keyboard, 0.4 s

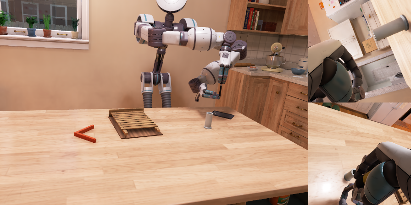R 439 260 1458, 1 99 13, -37 12 -92, 21, tips 22 39 153, 33 79 154, 9 81 154. L 440 372 1454, 83 7 -55, 53 18 83, 0, tips 24 -50 133, 28 -66 136, 8 -56 79. Base. Camera 539, 2 29 96, 100 -8 0

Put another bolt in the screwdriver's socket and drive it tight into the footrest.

R> f4 e1 x15
